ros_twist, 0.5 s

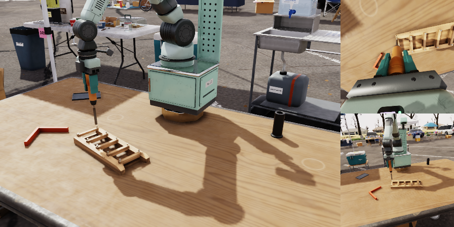R 375 -198 202, 0 1 -100, 27 96 1, 34. Camera 1232 675 616, -78 -47 -40, -52 86 0

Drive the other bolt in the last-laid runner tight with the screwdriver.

twist: {linear: {x: -0.002, y: 0.001, z: -0.006}, angular: {x: 0.00, y: 0.00, z: 0.00}}
gripper: {position: 0.000}
